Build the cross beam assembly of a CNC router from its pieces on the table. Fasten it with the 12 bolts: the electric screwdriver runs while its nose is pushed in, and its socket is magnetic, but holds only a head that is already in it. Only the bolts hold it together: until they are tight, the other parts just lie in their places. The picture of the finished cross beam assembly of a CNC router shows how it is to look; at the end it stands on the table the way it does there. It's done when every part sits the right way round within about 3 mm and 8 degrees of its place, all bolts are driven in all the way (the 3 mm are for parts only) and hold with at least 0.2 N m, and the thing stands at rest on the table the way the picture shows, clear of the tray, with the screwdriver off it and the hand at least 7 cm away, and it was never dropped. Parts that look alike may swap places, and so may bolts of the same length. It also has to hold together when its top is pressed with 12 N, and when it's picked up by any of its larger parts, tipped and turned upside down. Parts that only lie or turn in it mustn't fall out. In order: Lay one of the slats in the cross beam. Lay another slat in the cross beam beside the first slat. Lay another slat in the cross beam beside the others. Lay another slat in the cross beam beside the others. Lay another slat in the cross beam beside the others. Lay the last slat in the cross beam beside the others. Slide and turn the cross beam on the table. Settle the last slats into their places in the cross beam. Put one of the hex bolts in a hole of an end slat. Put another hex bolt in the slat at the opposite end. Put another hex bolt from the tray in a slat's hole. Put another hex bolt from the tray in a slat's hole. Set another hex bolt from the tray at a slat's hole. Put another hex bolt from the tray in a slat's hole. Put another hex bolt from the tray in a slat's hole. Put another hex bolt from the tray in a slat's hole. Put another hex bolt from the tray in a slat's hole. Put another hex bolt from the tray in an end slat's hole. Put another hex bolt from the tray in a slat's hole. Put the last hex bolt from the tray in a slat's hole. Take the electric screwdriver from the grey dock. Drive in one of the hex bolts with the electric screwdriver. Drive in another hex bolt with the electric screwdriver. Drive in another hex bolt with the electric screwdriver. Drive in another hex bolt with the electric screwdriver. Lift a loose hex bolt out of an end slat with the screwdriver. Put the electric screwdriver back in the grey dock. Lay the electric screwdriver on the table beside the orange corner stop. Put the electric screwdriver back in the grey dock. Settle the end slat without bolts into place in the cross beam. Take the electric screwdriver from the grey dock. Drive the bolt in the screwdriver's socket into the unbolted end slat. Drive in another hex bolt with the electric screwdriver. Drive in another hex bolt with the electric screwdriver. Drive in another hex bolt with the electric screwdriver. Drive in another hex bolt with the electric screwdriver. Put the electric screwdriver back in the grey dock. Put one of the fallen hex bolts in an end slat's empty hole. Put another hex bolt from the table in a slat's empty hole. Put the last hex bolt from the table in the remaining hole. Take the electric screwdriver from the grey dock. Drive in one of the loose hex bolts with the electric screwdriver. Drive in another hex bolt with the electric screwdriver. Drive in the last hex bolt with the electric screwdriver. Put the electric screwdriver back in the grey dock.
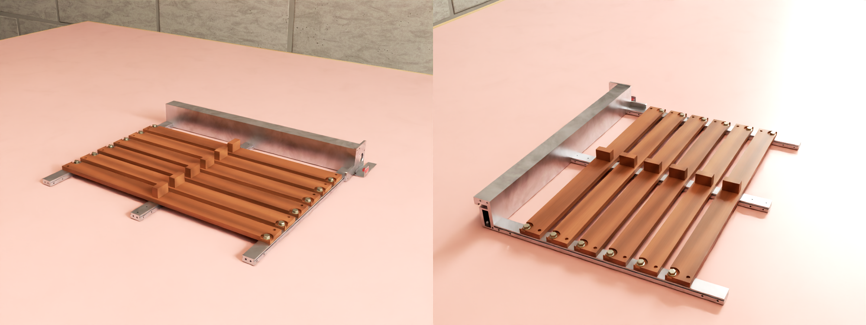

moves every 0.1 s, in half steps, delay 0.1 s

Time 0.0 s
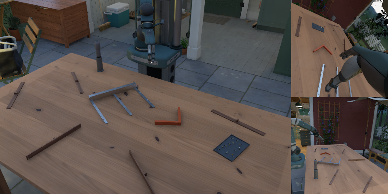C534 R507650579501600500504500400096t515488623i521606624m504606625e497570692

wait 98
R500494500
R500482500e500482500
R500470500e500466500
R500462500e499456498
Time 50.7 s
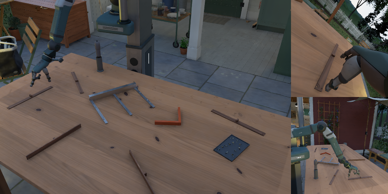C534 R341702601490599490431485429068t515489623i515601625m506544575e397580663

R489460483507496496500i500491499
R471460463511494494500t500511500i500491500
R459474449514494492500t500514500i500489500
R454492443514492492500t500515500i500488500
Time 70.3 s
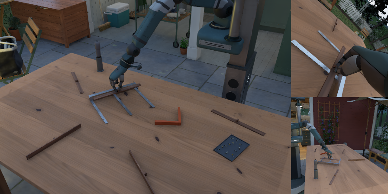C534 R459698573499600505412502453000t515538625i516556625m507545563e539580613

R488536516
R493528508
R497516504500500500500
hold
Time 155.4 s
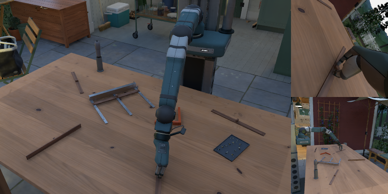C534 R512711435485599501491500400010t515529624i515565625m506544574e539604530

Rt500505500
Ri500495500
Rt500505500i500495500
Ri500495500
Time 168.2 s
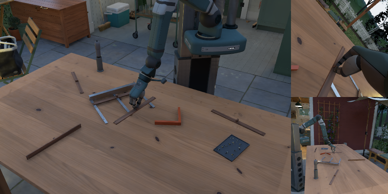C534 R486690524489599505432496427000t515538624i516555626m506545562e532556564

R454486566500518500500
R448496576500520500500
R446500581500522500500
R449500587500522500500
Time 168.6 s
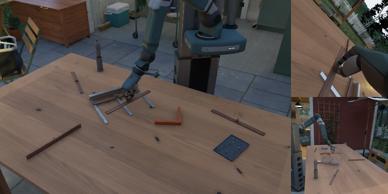C534 R475689539490599506422496438000t515538624i516555626m506545562e528555573

R451498590500522500500
R452498592503522501500
R457504589503520501500t501508498
R466516580500518500500
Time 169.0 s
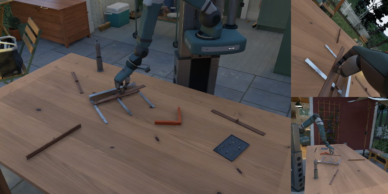C534 R465689558492599508413497451000t515538624i516555626m506545562e523555583

R475528563500514500500
R485540540501508502500
R494544522501504502500
R497538511
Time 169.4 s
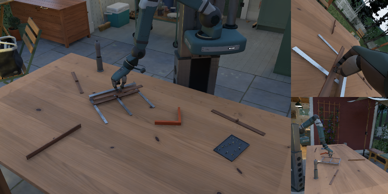C534 R462696567492599509410496457000t515538624i516555626m506545562e518559586

R499526503
hold
R500502500
hold
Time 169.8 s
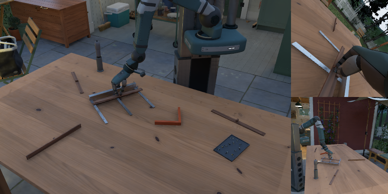C534 R462700568492599509409496458000t515538624i516555626m506545562e515564586

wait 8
Rt502509497
hold
hold
hold
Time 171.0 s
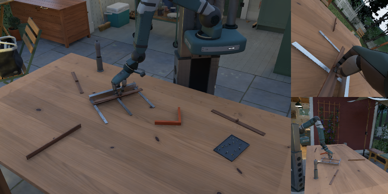C534 R462700568492599509409496458000t516538624i516555626m506545562e515564586

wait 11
Rt501508497
hold
hold
hold
hold
hold
hold
hold
hold
R499502503
R497512506504496500500
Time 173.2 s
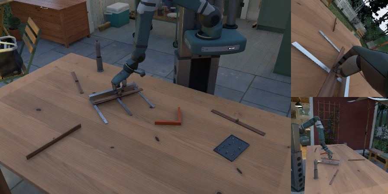C534 R462700568492599509409496458000t516538624i516555626m506545562e515564586

R494522510508494498500
R495526507
R497524504
R501514502501500502500
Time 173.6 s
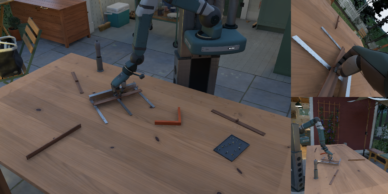C534 R461705569493599512411499455000t516538624i516555626m506545562e513567586

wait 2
R500498500500500500500
hold
R500500500
hold
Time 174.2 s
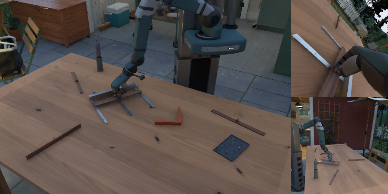C534 R461706570492599512411498455000t516538624i516555626m506545562e512569586

hold
hold
hold
Rt500508498
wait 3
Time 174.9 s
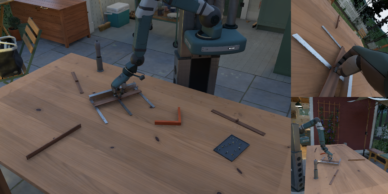C534 R461706570492599512411498455000t515538624i516555626m506545562e512569586

hold
hold
Rt501509497
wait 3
R501502497
R502504495
R502506495
R501508497
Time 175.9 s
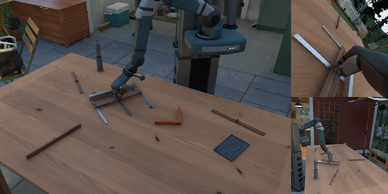C534 R461707569492599512411498455000t515538624i516555626m506545562e512569586

R500506500
R500504500
hold
R500502500
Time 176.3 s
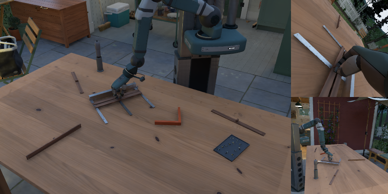C534 R461708569492599512411498455000t515538624i516555626m506545562e511571585

R499500503503498501500
R497500504504496503500
R499502503
R501504502501498502500
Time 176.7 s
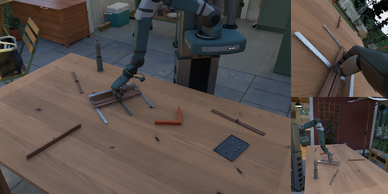C534 R460708569491599513412498453000t515538624i516555626m506545562e511571585

R501504502500500504500
R501506502
hold
R501506502500500500500
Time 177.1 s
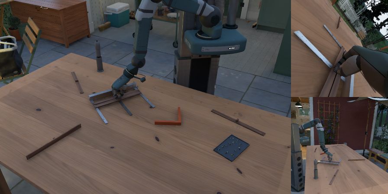C534 R461708569488598513412496453000t515538624i516556626m506545562e511571585

hold
Rt502508498
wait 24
R501504502
R501500502
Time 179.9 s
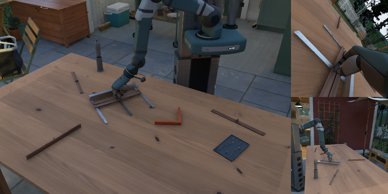C534 R461708569488598513412496453000t516538624i516556626m506545562e511571585

R498494501
R500490500
R503488501
R503488501499502498500
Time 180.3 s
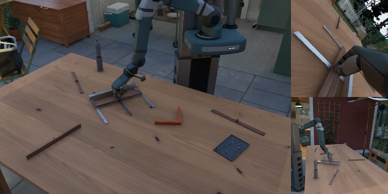C534 R461707570488598513412496453000t516538624i516556626m506545562e512570586

R500492500498504496500
R500498500498504496500t501508497
hold
R500500500501500497500
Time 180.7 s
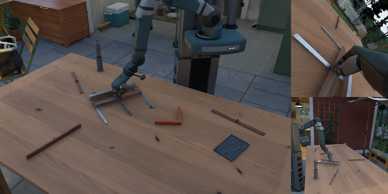C534 R461706570491599512411497455000t516538624i516556626m506545562e512569586

hold
R500500500500500500500
hold
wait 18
R501504497
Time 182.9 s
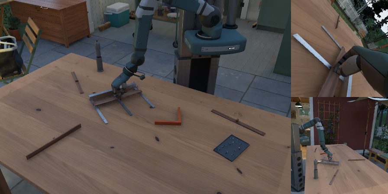C534 R461706570491599512411498455000t516538624i516556626m506545562e512569586

R499508494499500498500
R499510494
R498508496
R499506498
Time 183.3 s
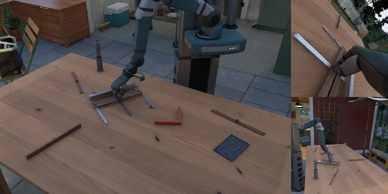C534 R461707569492599512411499455000t516538624i516556626m506545562e512570585

R500504500
R501502502
R499500503501498502500
R499500503503498501500
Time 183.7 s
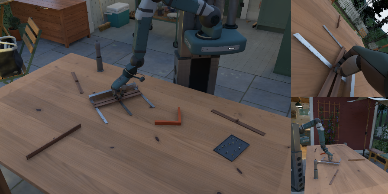C534 R461708569492599512411498455000t516538624i516556626m506545562e511571585

R499502503503498501500
R499502503501498502500
R501502502
R503504501499500503500
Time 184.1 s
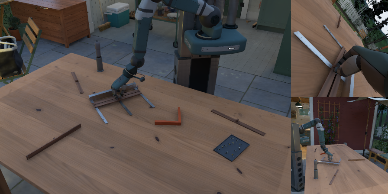C534 R460708569491599513412498453000t516538624i516555626m506545562e511571585

R503506501
R501506502499500503500
R500506500t500508498
hold
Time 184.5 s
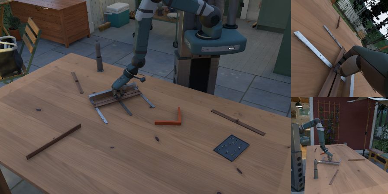C534 R461708569488599513412496453000t516538624i516556626m506545562e511571585

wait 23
Rt501508497
hold
Rt501505498i501494498
Rt500501500i500499500
Rt500499500i500502500
Rt500496500i500504500
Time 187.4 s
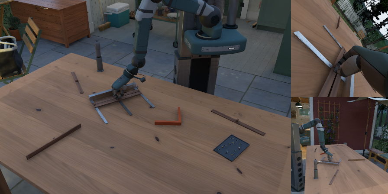C534 R461708569488599513412496453000t515538624i516556626m506545562e511572585

Rt500493500i499507499m500500501
Rt500486500i499513499m500499505
Rt499485501i498513500m500499504
Rt499490501i499506500m500498508
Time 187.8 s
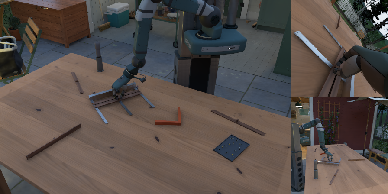C534 R461709569489599513412496453006t515533623i516563625m506545564e511572585

Rt500494501i500500501m500499507
R500500500m500500506
R500498500i500498500m500500502
R498492501t501500500m500500501
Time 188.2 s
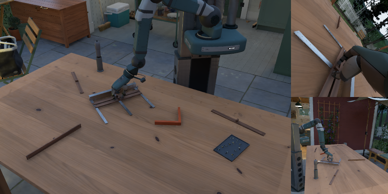C534 R461709569489599513412496453018t515523624i515569626m506543573e511572585

R501482502t500502500m500500501
R509476509t500503500
R517476516500502500500t500503500
R525482521
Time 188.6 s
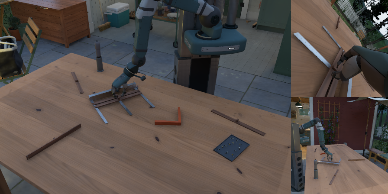C534 R461705570488599513412496453016t515524624i515567625m506543574e512569586

R528488522500504500500
R523492517
R515494510
R507498505
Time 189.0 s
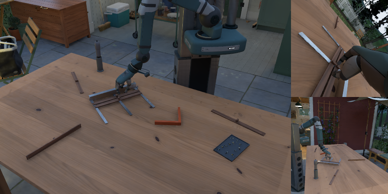C534 R467702574489599513411495455014t515526624i515567625m506543574e514565588

hold
hold
hold
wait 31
R498498501497506495500
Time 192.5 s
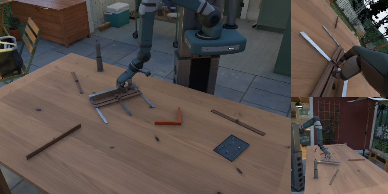C534 R468702575489598513411496455014t515526624i515567625m506543574e514564588

R497494504491518487500
R496492505486526483500
R496492505484528483500
R496494502484530483500
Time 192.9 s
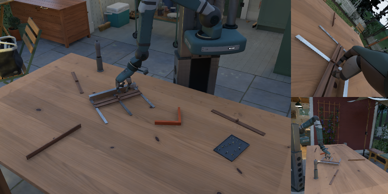C534 R467701575498600508406501466014t515526624i515567625m506543574e515563590

R496494502485530481500
R497496504487530480500
R497496504488530482500
R496496502487530484500
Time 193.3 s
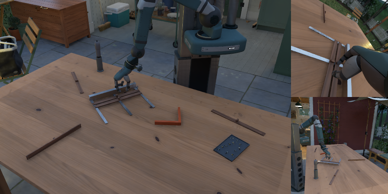C534 R467700575512599495401511488014t515526624i515567625m506543574e516561591

R495496503489532483500
R495496503489532483500
R495496503489532483500
R496498502491532482500
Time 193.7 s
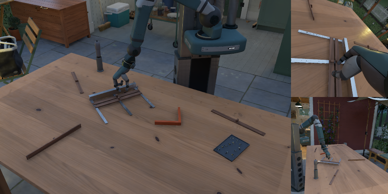C534 R467699575522596482403524509014t515526624i515567625m506543574e516561592

R496498502491532482500
R496500502491532484500
R497500504493534483500
R497500504493534483500
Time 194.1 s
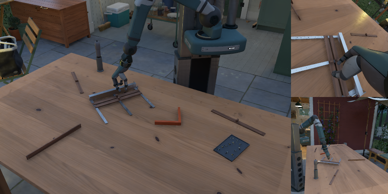C534 R466699575528591469412537530014t515526624i515567625m506543574e515561593

R498500501494532485500
R498500501496532484500
R498500501496534484500
R498498501498534483500
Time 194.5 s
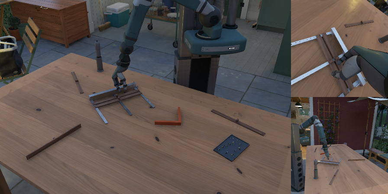C534 R466699575529586458428549549014t515526624i515567625m506543574e514562593

R498498501499534485500
R500500500499534485500
R499500498500534484500
R499498498500534484500
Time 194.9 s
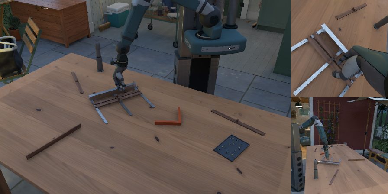C534 R465698574527582449450557565014t515526624i515567625m506543574e514563593

R499498498501534486500
R501500497503534485500
R501500497505534484500
R499500498506534486500
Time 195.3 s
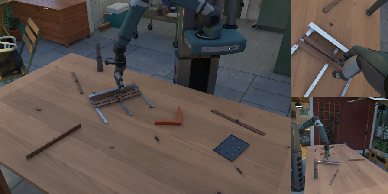C534 R465698574522580444475560576014t515526624i515567625m506543574e513565592

R501500497506534486500
R501500497509534486500
R499500498509534486500
R498498496510532485500
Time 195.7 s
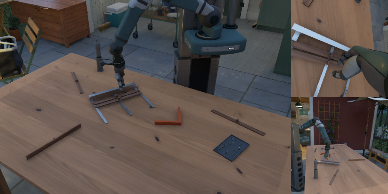C534 R465698573516580442503558581014t515526624i515567625m506543574e512568591

R500498496510532485500
R500500496513534486500
R500498496513534486500
R500498496514532488500
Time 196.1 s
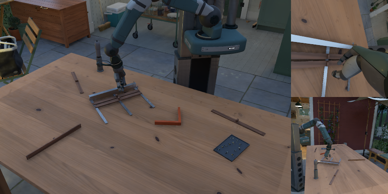C534 R465698573510584446530549582014t515526624i515567625m506543574e510571589

R499498494516530487500
R499498494516530487500
R497500495518530488500
R497500495518530488500
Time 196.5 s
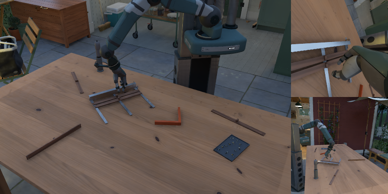C534 R464698572506589454553536577014t515526624i515567625m506543574e509576587

R498498492519530490500
R498498492522530490500
R496498493522528490500
R496500493522528490500
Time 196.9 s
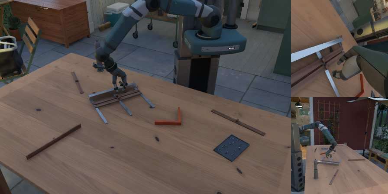C534 R464697571504594467572520566014t515526624i515567625m506543574e507582584

R498500492524526489500
R496500488522522490500
R491500484515516494500
R491500487510508497500
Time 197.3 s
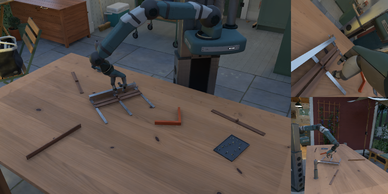C534 R463697569507598483585503553014t515526624i515567625m506543574e506591581

hold
hold
hold
R500500500
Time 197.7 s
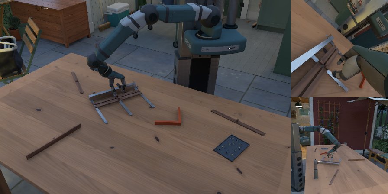C534 R462697567507599487587500550014t515526624i515567625m506543574e505595580

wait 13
Rt500501500i500499500
R497510504t500503499i501497499
R492524511500502500500t500507499i501493499m500500497
R491536514500504500500t500507498i501493498
